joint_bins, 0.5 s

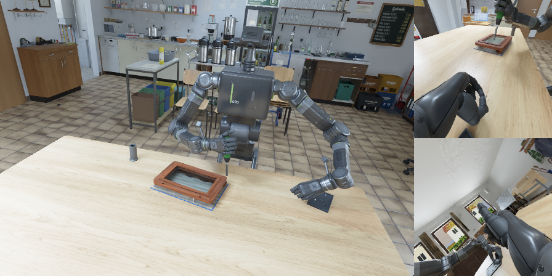R joints 16 26 -34 107 134 -37 -13, 363 27 269, -39 91 15, 89 33 31, 0, tips 65 95 80, 22 44 74, 6 40 71, -12 38 70, -28 40 72. L joints 27 58 -38 75 117 -77 -49, 363 324 43, -47 -37 -80, -59 80 -2, 0, tips 18 -41 105, 19 -54 107, 7 -45 63, -10 -43 56, -22 -42 51. Torso joints 311. Base. Camera 1392 79 779, -87 -17 -45, -23 97 7

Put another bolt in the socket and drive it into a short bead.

109 86 139 114 139 97 80 0 128 128 128 128 128 128 128 128 128 128 128 128 128 128 128 140 85 122 119 137 134 190 1 128 128 128 128 128 128 128 128 128 128 128 128 128 128 128 128 128 128 128
